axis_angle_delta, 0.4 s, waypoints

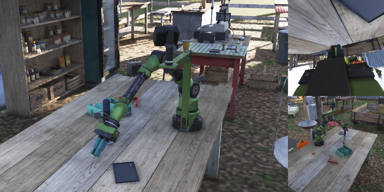R 256 596 86, 23 68 -70, -94 33 1, 8. Camera -346 1702 771, 32 -89 -33, -94 -34 1

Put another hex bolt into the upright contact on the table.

position: 10.8 -3.7 0.9; rotation: -0.93 0.32 -0.20 17.6; gripper: 0.0
